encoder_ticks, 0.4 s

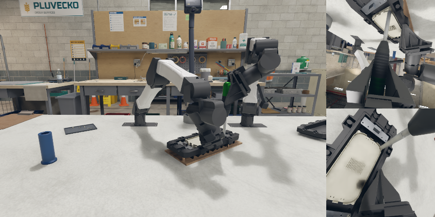R joints 31 50 59 65 54 42, 390 46 52, -24 55 -80, 22 83 50, 2. L joints 18 4 96 66 34 -73, 334 87 184, -13 -83 -54, 99 -16 0, 35. Camera 1019 -143 312, -97 -3 -22, -3 100 0
2404,2622,2719,2785,2660,2529,2,2254,2093,3140,2800,2434,1212,35

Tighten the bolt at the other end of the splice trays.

2404,2622,2719,2785,2660,2529,2,2254,2079,3140,2800,2433,1212,25
